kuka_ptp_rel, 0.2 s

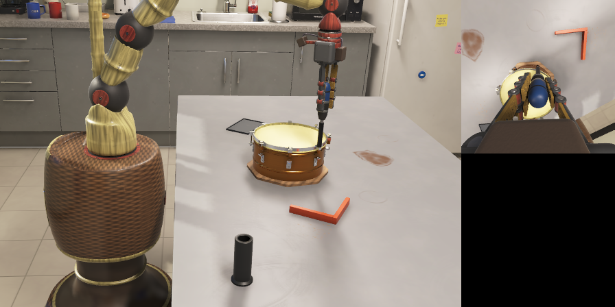R joints 18 25 8 69 -1 77 17, 666 -210 257, 1 -1 -100, -58 -82 0, 30. Torso joints 50. Base. Camera 264 -1623 694, 9 92 -39, 100 -8 3

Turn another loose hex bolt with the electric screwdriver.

GRIP(0.6)
